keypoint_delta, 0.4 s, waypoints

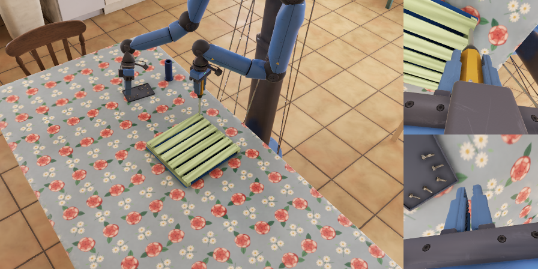R -336 1348 1514, -5 89 -46, 29 -42 -86, 10. L 21 1213 1391, 0 100 0, 60 0 80, 29. Base. Camera 1414, 2 74 68, 100 -2 0

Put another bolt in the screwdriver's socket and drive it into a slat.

R507500512444501540470520538 L501500500483499478517499523 B500500500
